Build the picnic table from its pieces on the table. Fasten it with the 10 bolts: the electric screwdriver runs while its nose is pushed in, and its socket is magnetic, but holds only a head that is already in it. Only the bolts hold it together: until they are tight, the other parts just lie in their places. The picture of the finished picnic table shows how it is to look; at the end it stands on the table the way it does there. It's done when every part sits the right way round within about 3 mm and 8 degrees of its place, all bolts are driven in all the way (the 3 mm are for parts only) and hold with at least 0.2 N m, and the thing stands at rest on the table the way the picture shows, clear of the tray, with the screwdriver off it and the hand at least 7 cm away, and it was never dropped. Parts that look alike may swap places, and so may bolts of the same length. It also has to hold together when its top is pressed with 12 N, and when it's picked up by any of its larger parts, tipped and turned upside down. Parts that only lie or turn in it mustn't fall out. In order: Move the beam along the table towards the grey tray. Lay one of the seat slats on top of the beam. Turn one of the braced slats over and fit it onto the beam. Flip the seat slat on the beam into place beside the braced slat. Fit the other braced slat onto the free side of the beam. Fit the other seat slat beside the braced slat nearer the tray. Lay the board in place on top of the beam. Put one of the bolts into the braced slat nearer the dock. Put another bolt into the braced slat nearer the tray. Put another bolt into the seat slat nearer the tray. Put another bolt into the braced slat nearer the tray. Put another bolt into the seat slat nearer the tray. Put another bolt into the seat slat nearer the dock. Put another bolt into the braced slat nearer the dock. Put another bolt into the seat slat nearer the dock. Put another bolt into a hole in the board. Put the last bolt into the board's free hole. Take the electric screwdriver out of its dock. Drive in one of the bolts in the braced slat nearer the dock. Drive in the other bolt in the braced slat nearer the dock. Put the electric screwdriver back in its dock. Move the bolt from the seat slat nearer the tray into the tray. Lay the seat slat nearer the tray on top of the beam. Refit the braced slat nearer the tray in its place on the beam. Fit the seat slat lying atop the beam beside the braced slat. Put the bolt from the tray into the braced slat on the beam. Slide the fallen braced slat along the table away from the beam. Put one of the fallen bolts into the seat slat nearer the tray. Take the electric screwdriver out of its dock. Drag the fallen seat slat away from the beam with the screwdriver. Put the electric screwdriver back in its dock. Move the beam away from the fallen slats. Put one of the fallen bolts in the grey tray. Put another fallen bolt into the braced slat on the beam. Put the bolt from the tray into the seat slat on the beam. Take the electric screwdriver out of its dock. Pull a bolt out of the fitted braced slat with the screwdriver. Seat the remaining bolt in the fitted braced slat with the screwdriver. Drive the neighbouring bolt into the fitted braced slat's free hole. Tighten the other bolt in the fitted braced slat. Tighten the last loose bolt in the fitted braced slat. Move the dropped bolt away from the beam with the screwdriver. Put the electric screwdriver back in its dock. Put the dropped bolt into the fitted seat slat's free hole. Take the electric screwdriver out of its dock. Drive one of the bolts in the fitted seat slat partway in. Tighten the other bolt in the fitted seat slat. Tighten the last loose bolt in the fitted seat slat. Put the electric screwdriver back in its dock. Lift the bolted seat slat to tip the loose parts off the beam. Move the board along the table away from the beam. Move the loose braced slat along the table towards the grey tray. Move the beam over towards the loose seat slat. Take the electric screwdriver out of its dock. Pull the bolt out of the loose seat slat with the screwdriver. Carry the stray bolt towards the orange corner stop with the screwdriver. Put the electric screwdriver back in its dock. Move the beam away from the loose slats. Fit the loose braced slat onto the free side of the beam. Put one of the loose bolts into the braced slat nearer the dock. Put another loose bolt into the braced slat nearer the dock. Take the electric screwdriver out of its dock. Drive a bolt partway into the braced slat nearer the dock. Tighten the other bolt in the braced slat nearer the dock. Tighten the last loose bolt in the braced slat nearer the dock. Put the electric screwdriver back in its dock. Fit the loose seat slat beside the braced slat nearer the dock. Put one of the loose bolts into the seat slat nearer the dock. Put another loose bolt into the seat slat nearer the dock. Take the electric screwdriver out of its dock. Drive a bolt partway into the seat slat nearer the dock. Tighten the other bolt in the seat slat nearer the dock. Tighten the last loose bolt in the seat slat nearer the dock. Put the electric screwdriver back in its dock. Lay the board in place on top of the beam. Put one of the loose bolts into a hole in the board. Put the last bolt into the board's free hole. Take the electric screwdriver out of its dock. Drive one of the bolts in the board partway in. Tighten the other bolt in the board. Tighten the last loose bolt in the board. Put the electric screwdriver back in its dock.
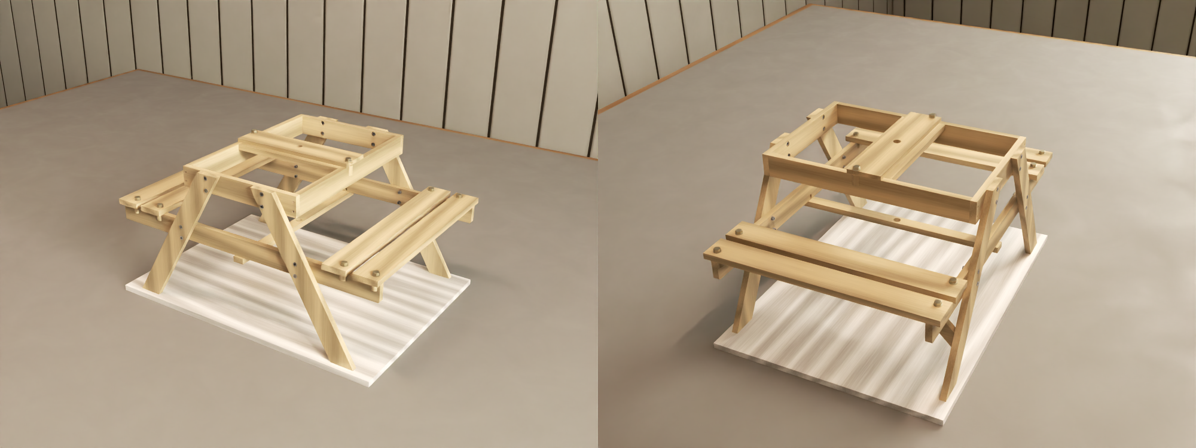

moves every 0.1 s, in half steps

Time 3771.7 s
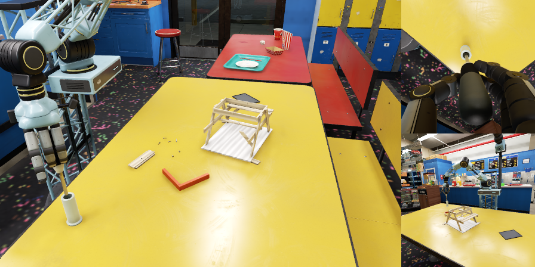C530 R392617433503600494549493413021t500479675i530519677m500524678r470595676e425504538

R497554501
R502564501
R500564500
R498562499
R498552499
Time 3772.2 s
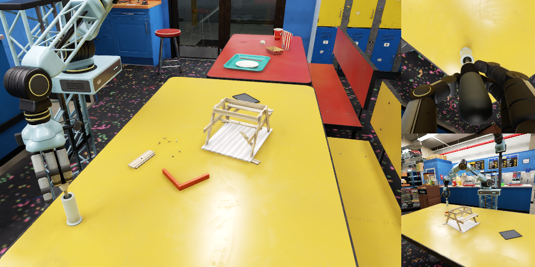C530 R392635433503600494549493413021t500479675i530519677m500524678r470595676e426511532

R498538499e508522486
R499524502
R501514503
R498508504
hold
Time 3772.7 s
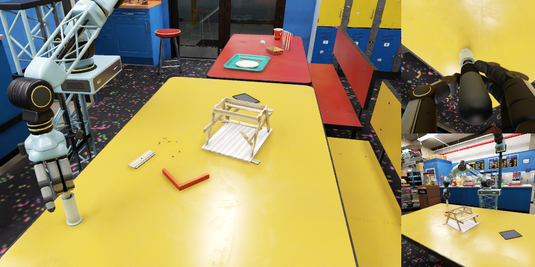C530 R392640433504600493549493413021t500479675i530519677m500524677r470595676e427514530

Rt500523490
hold
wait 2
R500510500
R502512501
R500498500500500500500
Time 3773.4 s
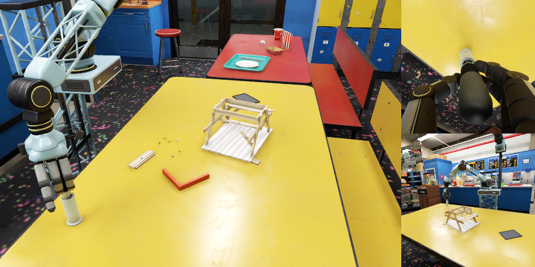C530 R392640433504600493549492413021t500479675i530519677m500524677r470595676e427514530

R500498500
hold
Rm500482494
hold
hold
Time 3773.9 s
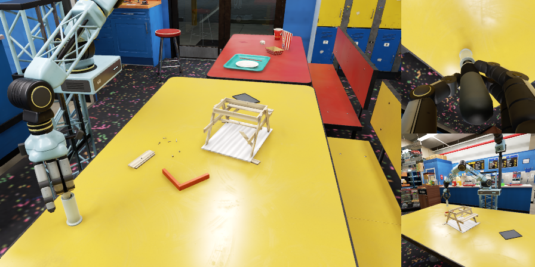C530 R392641433504600493549492413021t500479675i530519678m500524677r470595676e427514530

hold
R500498500502500501500t500516494i500485495m500487496
Rt500505499i500496499m500496499
Rt500499500i500501500m500501500
R499498502
Rt500500499
